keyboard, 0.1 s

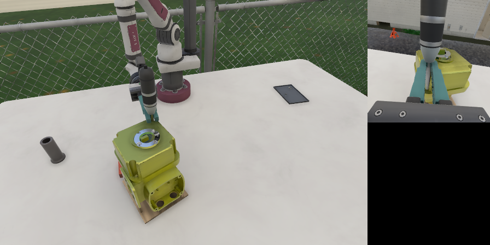R -100 355 436, 32 15 -94, -95 -1 -32, 10. Camera 561, -2 65 76, 100 4 0

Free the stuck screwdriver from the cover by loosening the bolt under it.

> x10
